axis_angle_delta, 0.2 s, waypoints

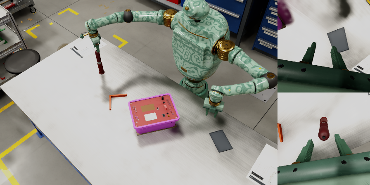R 536 -549 263, 1 -1 -100, -22 -97 0, 57. L 344 403 201, 0 0 -100, -50 87 0, 40. Base. Camera 1219 861 1521, -38 -52 -76, -76 65 -6

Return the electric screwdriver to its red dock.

right position: 0.1 0.0 1.6; rotation: 0.27 0.95 0.15 0.2
left position: 0.0 0.0 0.0
base: 0.0 0.0 0.0
